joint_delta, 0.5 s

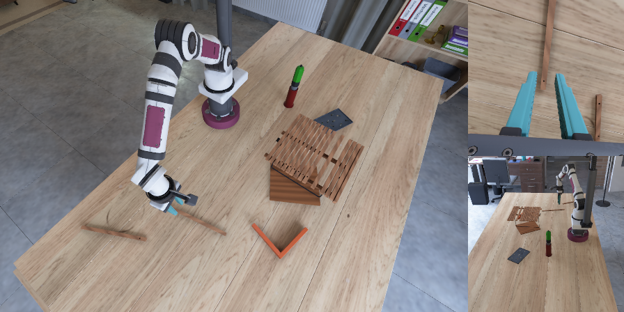R joints 70 45 84 -16 60 83, 160 -441 85, 0 1 -100, 19 -98 -1, 25. Camera 410 -489 725, -28 41 -87, 82 57 0

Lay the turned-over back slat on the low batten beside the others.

R498556504521430528500
